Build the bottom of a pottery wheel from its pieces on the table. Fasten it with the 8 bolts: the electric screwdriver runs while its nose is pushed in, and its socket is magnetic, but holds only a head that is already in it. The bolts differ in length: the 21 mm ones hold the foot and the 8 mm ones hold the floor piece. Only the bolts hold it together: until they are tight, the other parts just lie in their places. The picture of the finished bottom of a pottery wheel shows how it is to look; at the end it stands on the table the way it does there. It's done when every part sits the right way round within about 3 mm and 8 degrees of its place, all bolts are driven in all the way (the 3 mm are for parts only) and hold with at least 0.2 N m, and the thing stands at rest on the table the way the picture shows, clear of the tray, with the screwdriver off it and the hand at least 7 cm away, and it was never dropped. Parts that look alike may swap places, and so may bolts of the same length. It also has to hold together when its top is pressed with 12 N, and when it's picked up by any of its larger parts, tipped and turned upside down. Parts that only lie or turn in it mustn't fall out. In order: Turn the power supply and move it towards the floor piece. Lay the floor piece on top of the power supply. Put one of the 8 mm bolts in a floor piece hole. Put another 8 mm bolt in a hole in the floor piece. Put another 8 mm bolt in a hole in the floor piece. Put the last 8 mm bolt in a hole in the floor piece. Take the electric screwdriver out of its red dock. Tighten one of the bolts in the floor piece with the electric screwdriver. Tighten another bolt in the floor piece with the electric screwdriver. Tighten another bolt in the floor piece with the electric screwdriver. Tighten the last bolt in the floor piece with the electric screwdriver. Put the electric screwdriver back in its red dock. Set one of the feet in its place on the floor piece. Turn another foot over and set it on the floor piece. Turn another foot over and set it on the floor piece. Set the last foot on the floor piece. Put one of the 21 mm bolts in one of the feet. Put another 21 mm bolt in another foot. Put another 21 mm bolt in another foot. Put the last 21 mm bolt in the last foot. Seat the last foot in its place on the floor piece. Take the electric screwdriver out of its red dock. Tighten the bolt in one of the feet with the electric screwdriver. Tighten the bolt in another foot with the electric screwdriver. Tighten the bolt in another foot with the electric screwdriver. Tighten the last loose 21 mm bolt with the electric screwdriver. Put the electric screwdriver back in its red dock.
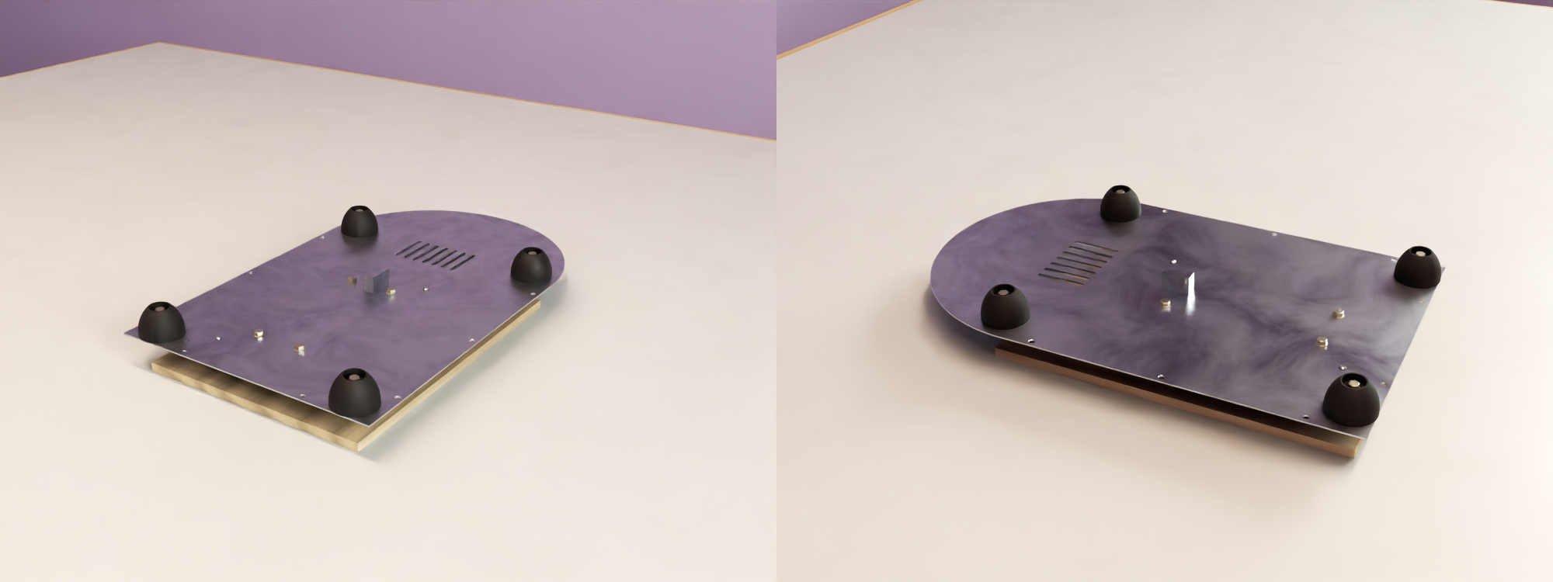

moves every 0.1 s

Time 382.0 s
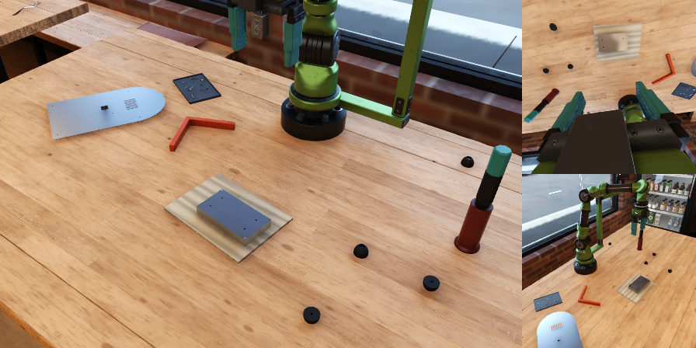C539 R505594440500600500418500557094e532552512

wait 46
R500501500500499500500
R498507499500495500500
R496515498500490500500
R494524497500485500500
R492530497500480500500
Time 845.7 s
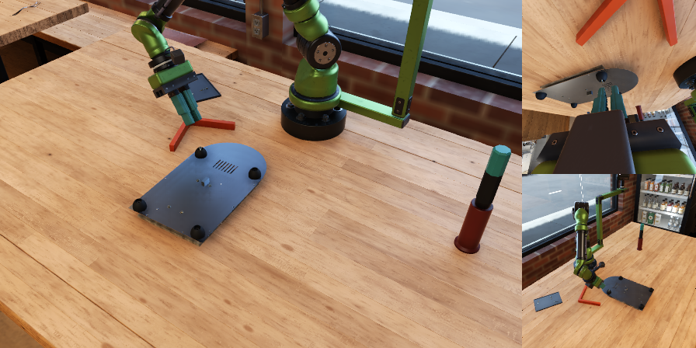C539 R465659490542582461568500573011e499562515

R494497519503476505500
R494498520503475505500
R494499520503475505500
R495500520502476505500
R496501520501476505500
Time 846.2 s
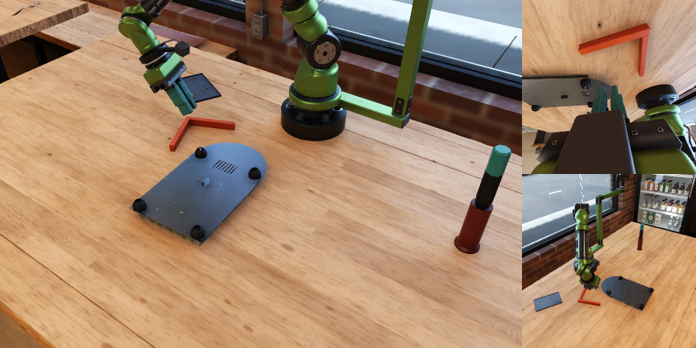C539 R461658501546588488525500597011e498562515

R496501521501476506500
R497501520501476506500
R497501521500476506500
R497502521499476506500
R497502521499476505500
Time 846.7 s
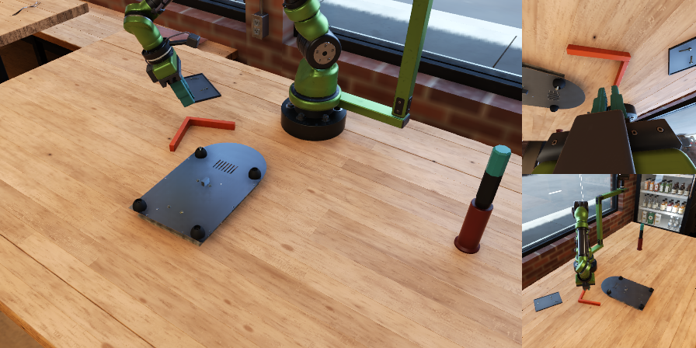C539 R459659511538592506485500599011e501560516

R497502520499476505500
R498502521498476505500
R498503521498476505500
R498503521497476505500
R498503520497476505500
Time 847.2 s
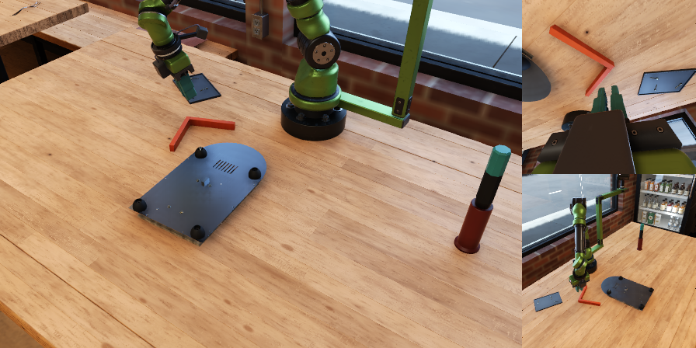C539 R458661523523596517440500580011e506557519

R498503520497476504500
R498503520496476504500
R498504521495476503500
R498504520495476503500
R498505520495476503500
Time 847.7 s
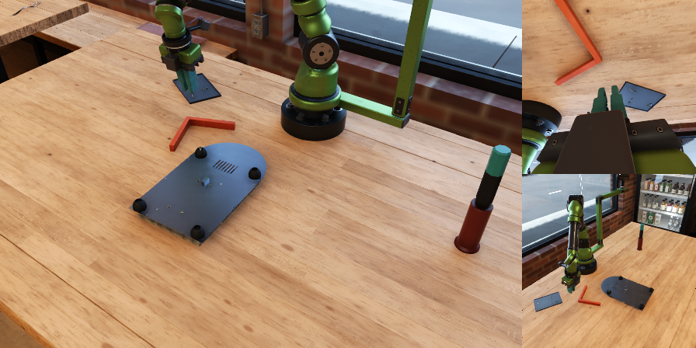C539 R457662534509598516411500546011e511555524

R498505520495476502500
R498505520495476502500e500500502
R498506520495476501500
R497506519495475501500e494502502
R497507520495476500500
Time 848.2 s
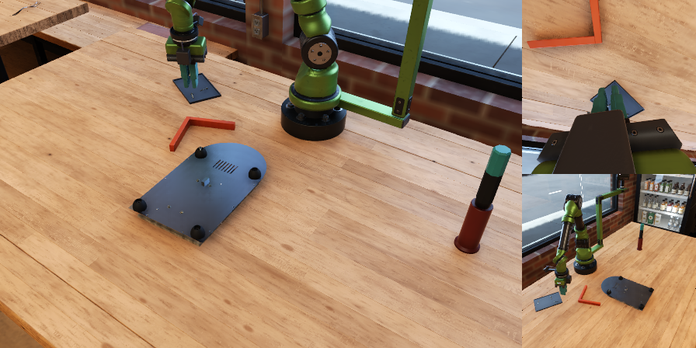C539 R456666545500600508400500504011e511555526

R498509518495477500500e488505503
R498512517495478500500e484507502
R498515512496484500500
R500517508498491499500e483508500
R500512503
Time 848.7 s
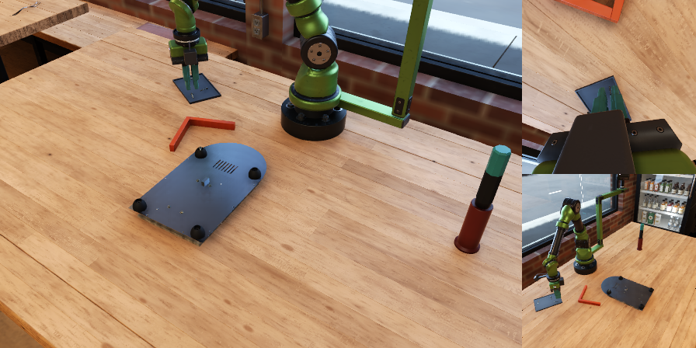C539 R455672552500600500404500472011e503559528

hold
hold
hold
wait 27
R500501501
R498504507
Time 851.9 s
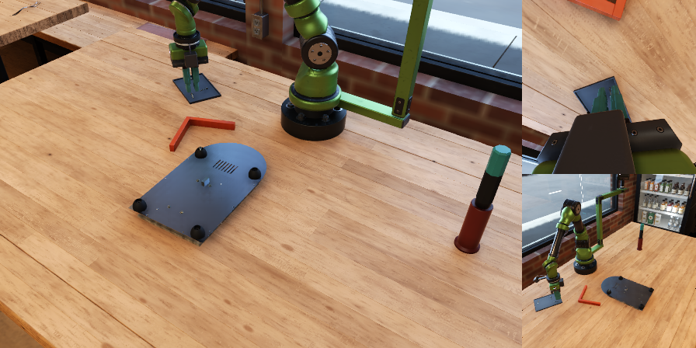C539 R455674553500600500404500472011e502559527

R496507514e488506500
R495508518
R495509518e485509503
R496509515
R497508509e490507500
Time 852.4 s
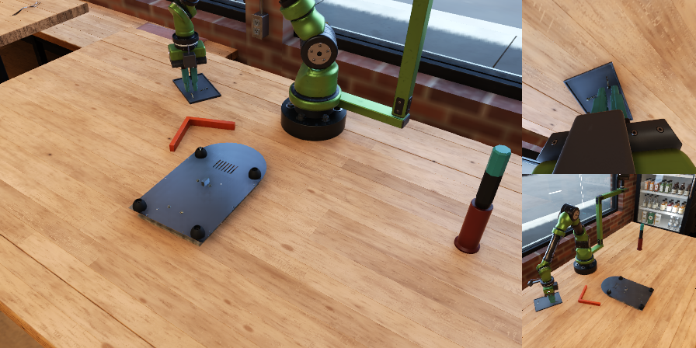C539 R453678561500600500404500472011e495564529

R499507504
R500507501
R500505500
R500504500
R500503500500501500500
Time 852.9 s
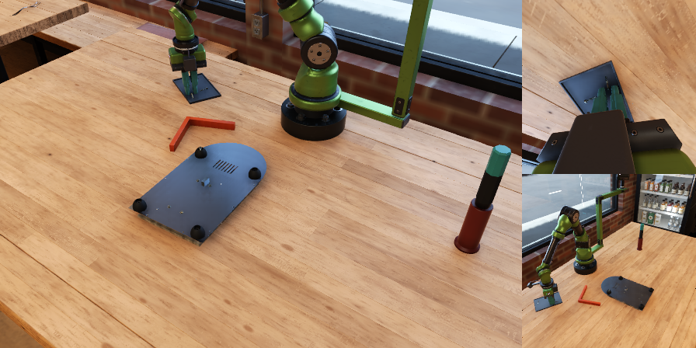C539 R453681562500600500404500472011e492565529

R500503500
R500502500
hold
R500501500500500500489
hold
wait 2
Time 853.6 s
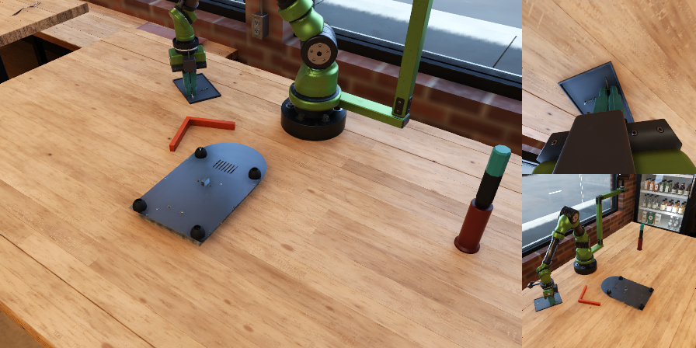C539 R452682562500600500404500472007e492566529

hold
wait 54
R500496499
R500486496501499500500
R499477488503497501500
R497472475506494502500
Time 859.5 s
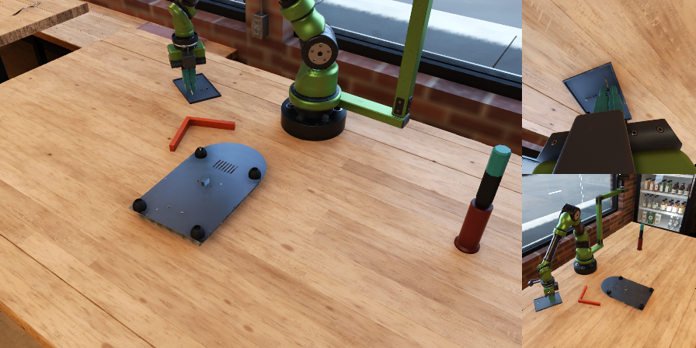C539 R452677560499600502404500470006e496563527

R494471463509492503500
R493474455510491504500
R493477452510490504500
R494478450510489505500
R496478450510489505500
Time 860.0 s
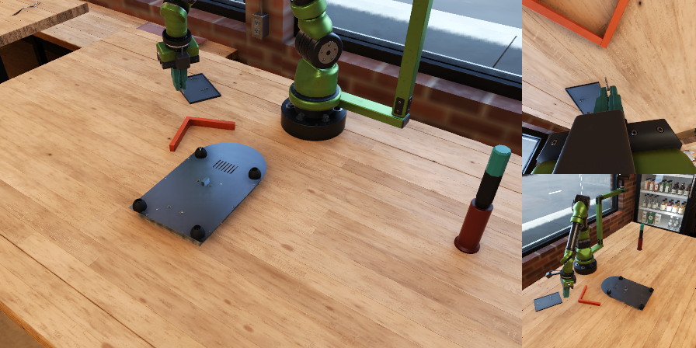C539 R449663537490598519411500454006e512556515

R497478450511490506500
R500479450511489507500
R503481449512489509500
R508484448513488510500
R514487448514488512500
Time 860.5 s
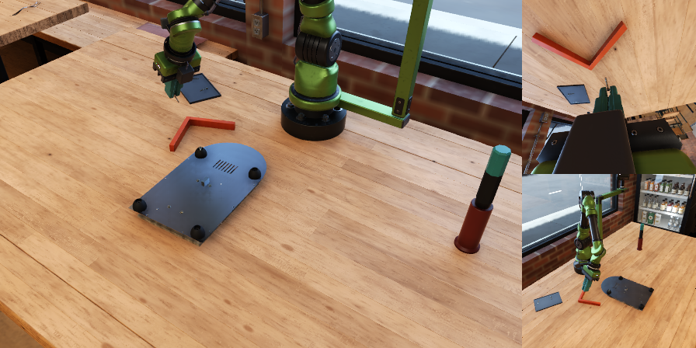C539 R450652509471589536423500437006e524553511

R521490451514488514500
R527494453514488515500
R532499457514488516500e516505474
R536503461514489517500
R539505464514489518500
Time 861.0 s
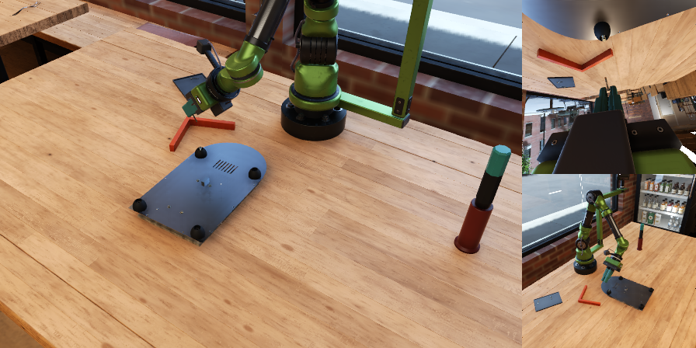C539 R465650485440565546439499421006e533555500

R542507467513490518500
R544508469512490518500
R546509469511490519500
R544510471510490518500
R539511474509491516500e527533465
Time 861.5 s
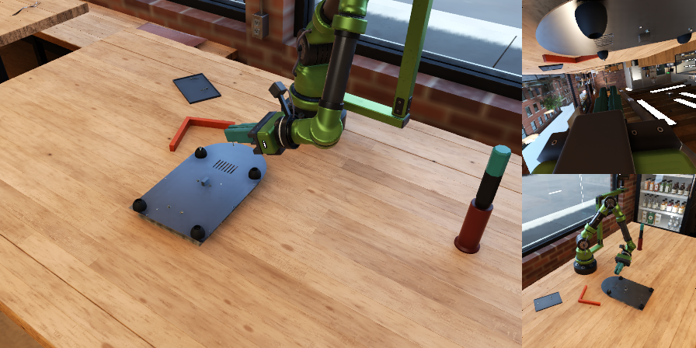C539 R488654469414529543455499411006e550568477

R531512480507493513500e515530471
R521514487505495509500
R512513492503497505500e504519483
R506511496501499502500
R502509499e494507492
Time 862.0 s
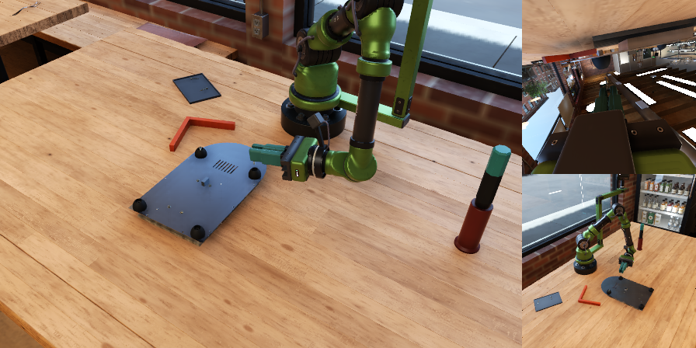C539 R499660462408512537463500407006e555580466

R500507500
R499504500
R500503500
R500503500
hold
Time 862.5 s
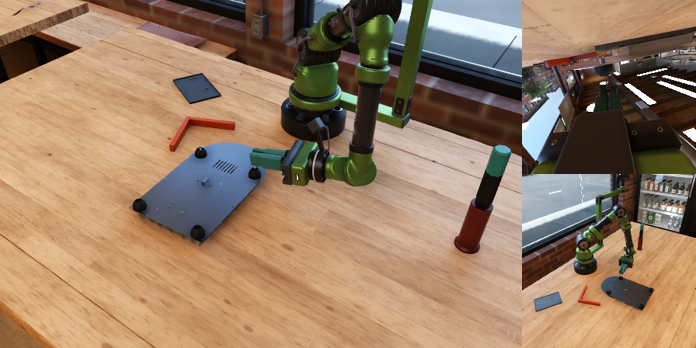C539 R499663462408513537463500407006e554582465

hold
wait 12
R500501500
R500502500
R500503500
R500503500
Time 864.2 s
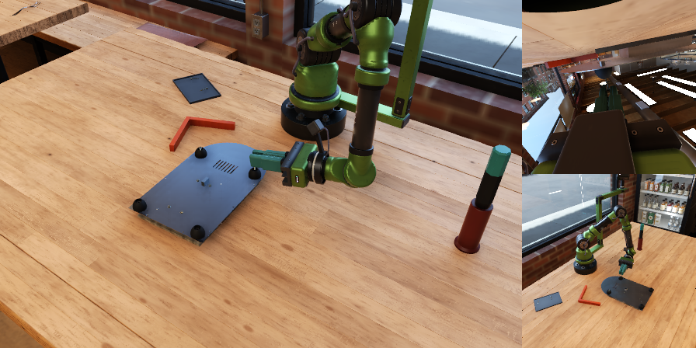C539 R499664462408513537463500407006e554583464

R500503500
R500503500
R500503500
R500503501
R500503500
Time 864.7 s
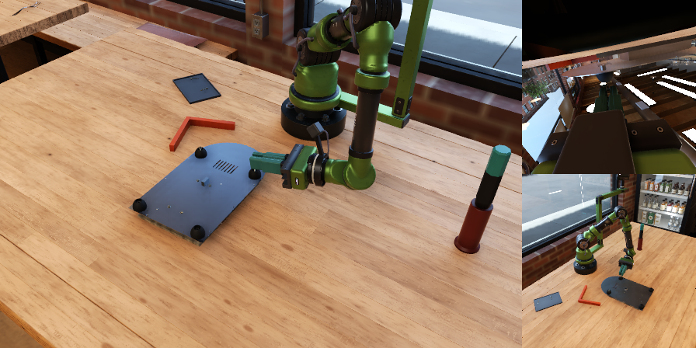C539 R499666462408513537463500407006e554584463

hold
hold
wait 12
R500502500
R500503500
R500503500
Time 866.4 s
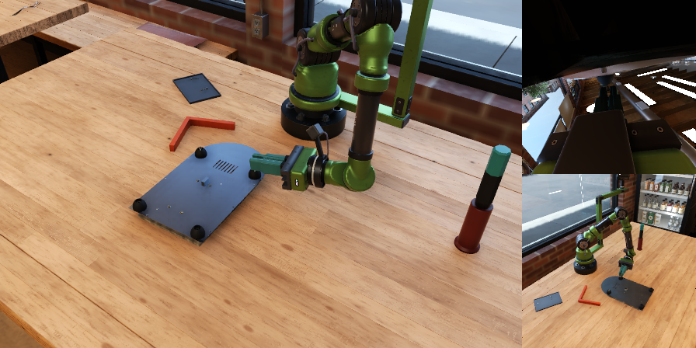C539 R499666462408513537463500407006e554585463

R500502500
hold
R500501500500500500514
R500500500500500500504
R500499500
R500496500
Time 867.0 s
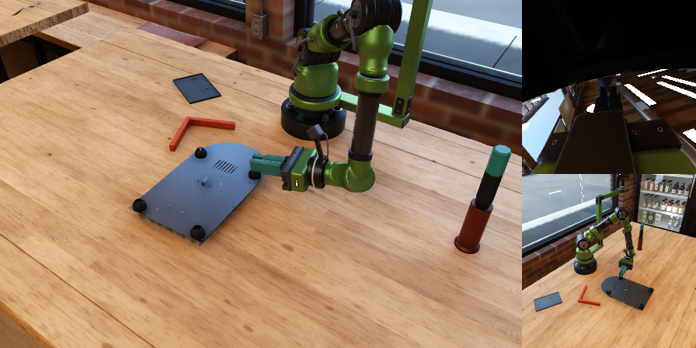C539 R499667462408513537463500407011e554585463

R500492501500500500517
R500490501
R500491500
hold
hold
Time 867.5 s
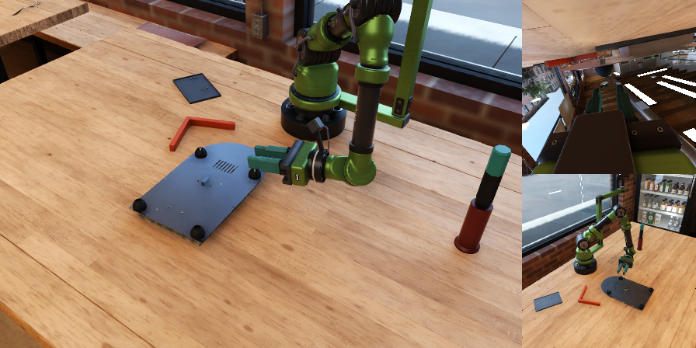C539 R499663462408513537463500407028e554582465

R500500500
hold
hold
hold
hold
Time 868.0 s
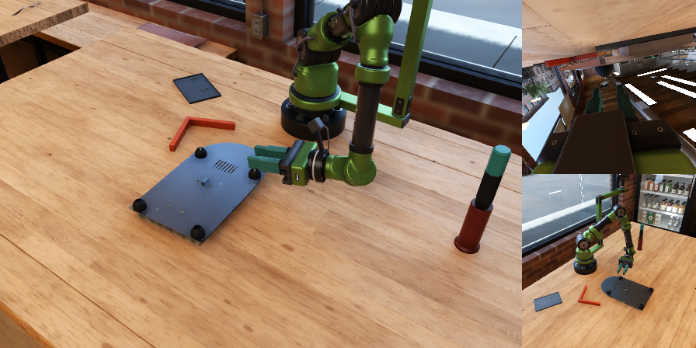C539 R499663462408513537463500407028e554582465

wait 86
R500495501
R499485503500502499500
R497473508498506496483
R493464516496511493500
R491459523494516490500
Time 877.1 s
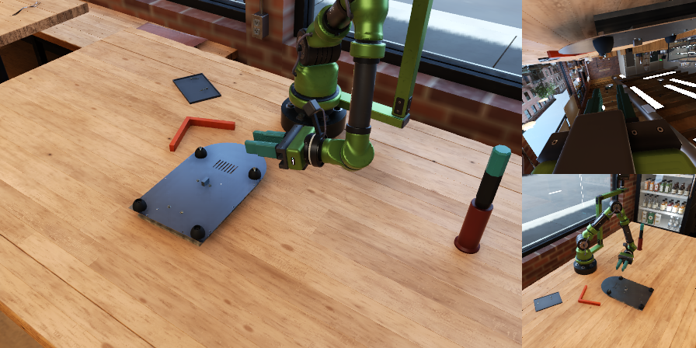C539 R497653466412519544455500411028e550572473

R490458527492519488500
R489458528491520488500
R489458530491521488500
R489460531490521489500
R488463532489521490500
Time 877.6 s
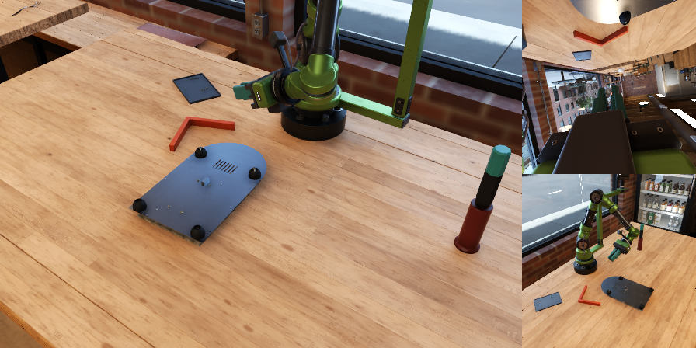C539 R492631481440546565426500432011e538554501

R487467533488521491500
R487470535487521491500
R486474537487521492500
R486479540487520494500
R485484541486520495500
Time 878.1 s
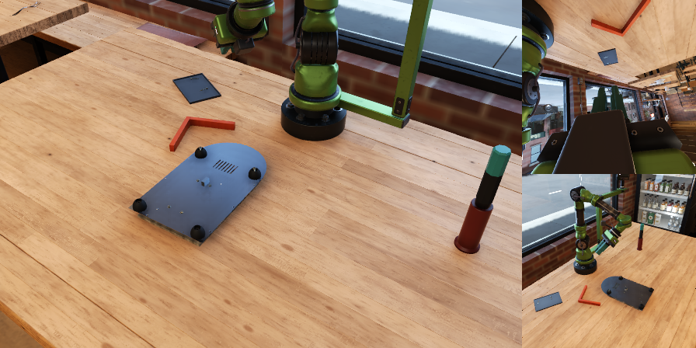C539 R485616500475569567407500464011e534551526

R483489543486520496500
R482496544486520497500
R483502544485520499500
R484508543485520500500
R485514540485520501500
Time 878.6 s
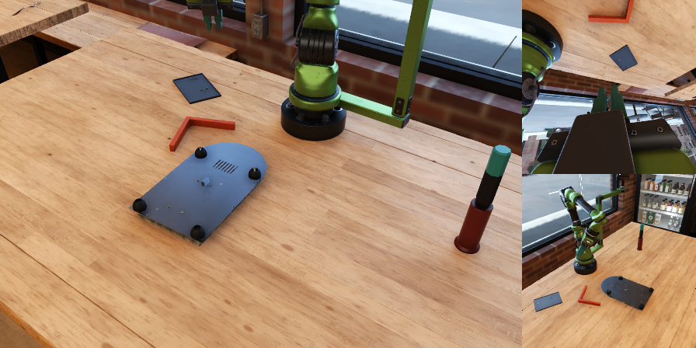C539 R476614523501587550400500501011e537552541

R485520538485520502500e502503513
R486524535485520503500
R488528533486520504500
R489532531486520505500e499503511
R489536530486520506500
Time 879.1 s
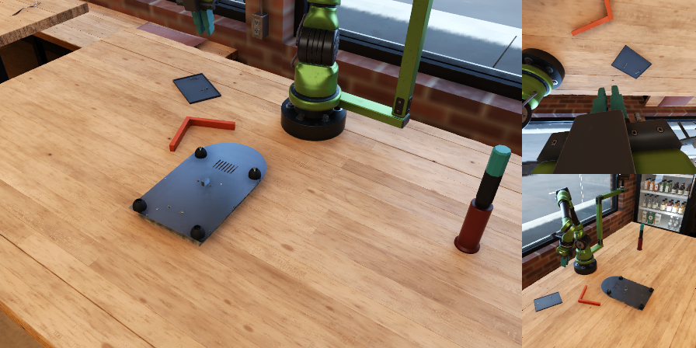C539 R469628542509597522407500538011e537554546

R489539527486520508500
R490541526487520509500e497509525
R490542525488520509500
R490543524489520510500
R490544524489520512500
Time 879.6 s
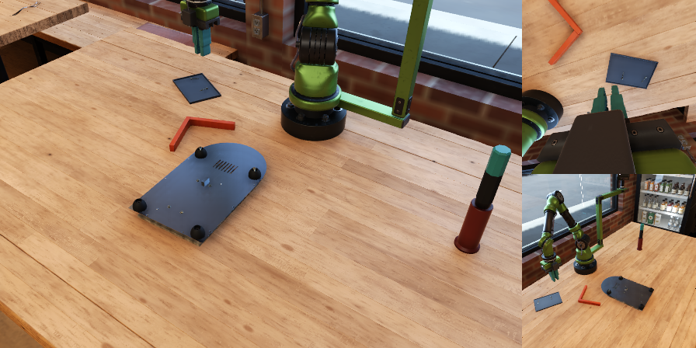C539 R464650556497600497428500569011e535559560

R491543523490519512500
R492542521492517511500
R494538516495512509500
R496530508498507505500
R498519502499503502500
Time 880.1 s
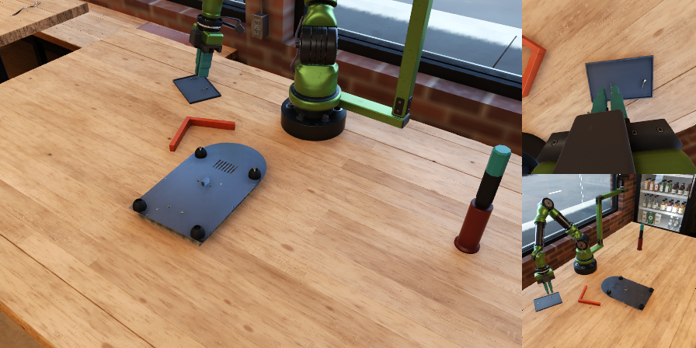C539 R460670566479597487449500586011e535569574

R499508500
R500502500
hold
hold
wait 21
R500500500500500501500
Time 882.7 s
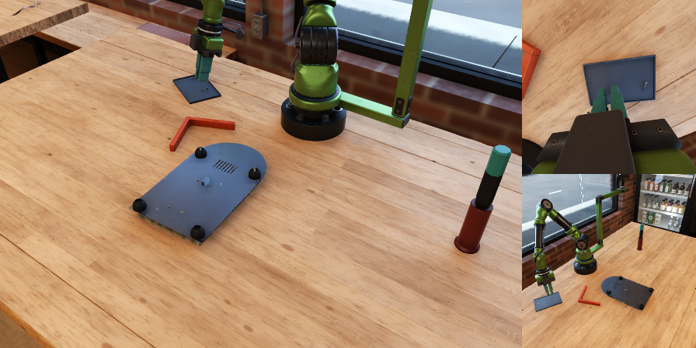C539 R460672566478597487449500586011e534569575

R500501501498500505500
R500503501494500510500
R501505501491500515500
R501505500489500519500
R501504501488500520500
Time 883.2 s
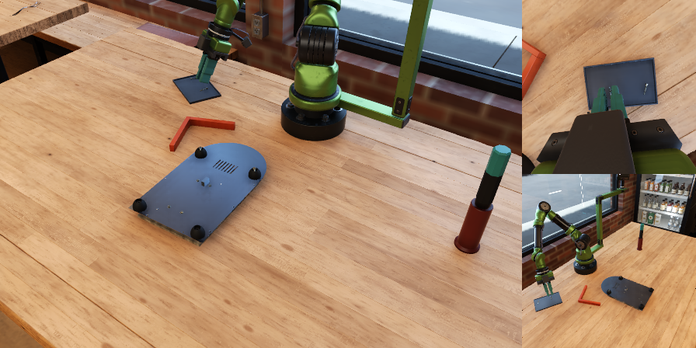C539 R460674566459588476449500586011e547578583

R501504501489500519500
R501504501491501515500
R501505501494501511500
R500506500497500506500
R500507499
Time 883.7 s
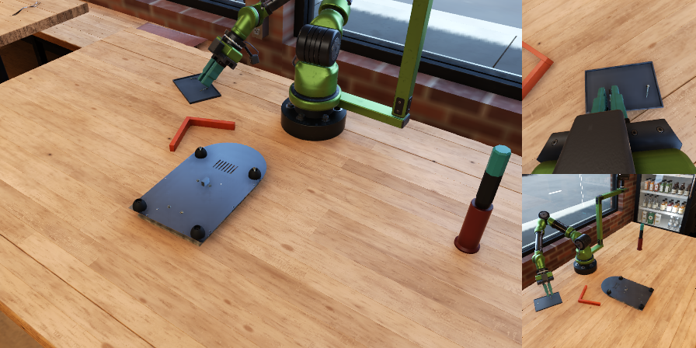C539 R461677566439571465450499586011e563598591

R500506500499500500500
R501505500
R501504500
R500504500
hold
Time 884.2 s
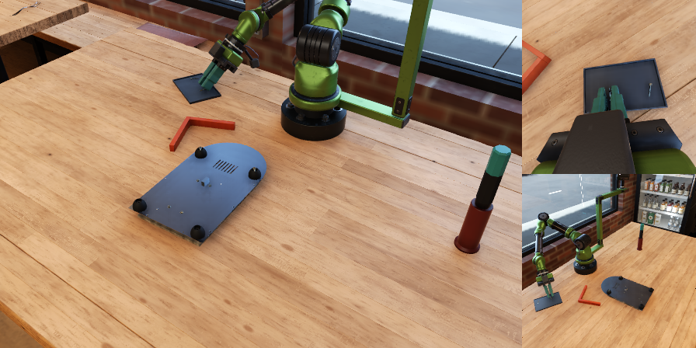C539 R461679566439571464450500586011e563600592

R500501500500500500489
hold
hold
hold
hold
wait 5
